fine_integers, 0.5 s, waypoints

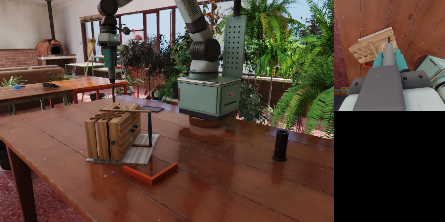R 452 -194 1090, 0 -1 -100, -89 -46 1, 35. Camera 1039 683 1165, -70 -66 -27, -68 73 -1
45182,-19437,108955,26742,-16331,12,3464

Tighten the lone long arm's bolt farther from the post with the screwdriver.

45146,-19442,108619,26702,-16314,37,0
